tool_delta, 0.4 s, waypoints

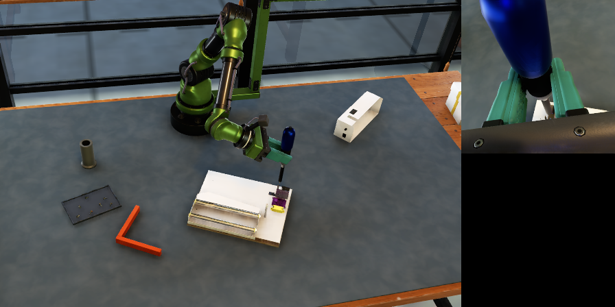R 229 1053 1149, 89 45 5, 6 -1 -100, 29. Camera 1243, 5 68 73, 100 -7 0

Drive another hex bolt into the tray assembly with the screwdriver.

R489499509500500500471
